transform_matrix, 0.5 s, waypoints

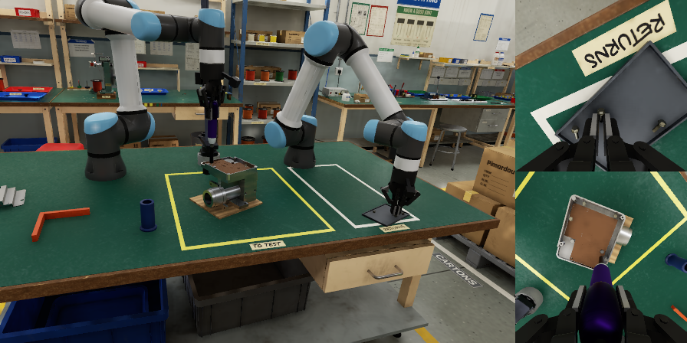R 355 -62 312, 1 2 -100, 70 -71 -1, 34. L 606 526 30, 0 0 -100, -42 -91 -1, 5. Camera 1445 -292 544, -88 32 -36, 32 95 7
right matrix: 0.709 0.705 0.015 0.355 0.705 -0.709 0.024 -0.062 0.027 -0.006 -1.000 0.312; gripper: 0.034
left matrix: 0.905 -0.424 0.003 0.606 -0.424 -0.905 0.004 0.526 0.001 -0.005 -1.000 0.030; gripper: 0.005

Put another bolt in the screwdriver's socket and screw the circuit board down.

right matrix: 0.709 0.705 0.015 0.355 0.705 -0.709 0.025 -0.062 0.029 -0.007 -1.000 0.311; gripper: 0.024
left matrix: 0.905 -0.424 0.004 0.607 -0.424 -0.905 0.004 0.525 0.002 -0.005 -1.000 0.028; gripper: 0.000
